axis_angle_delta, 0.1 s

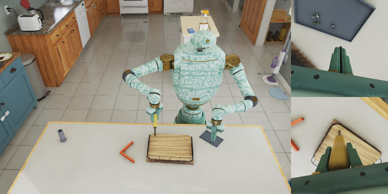R 442 -313 200, 1 0 -100, -71 70 -1, 34. L 484 96 62, 31 -7 -95, 48 87 9, 2. Base. Camera 1642 -248 1305, -79 -8 -60, -7 100 -4

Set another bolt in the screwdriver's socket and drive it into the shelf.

right position: 0.0 0.0 -0.5; rotation: 0.30 0.95 0.06 0.3; gripper: 0.0
left position: 0.7 -0.9 0.6; rotation: 0.25 -0.46 -0.85 21.9; gripper: 0.3
base: 0.0 0.0 0.0
